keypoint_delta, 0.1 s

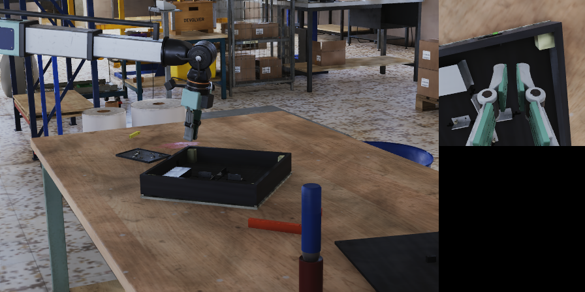R -91 469 1980, -17 98 10, 51 0 86, 10. Base. Camera 583, -1 25 97, 100 2 0

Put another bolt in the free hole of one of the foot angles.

R499500516487496493475496498
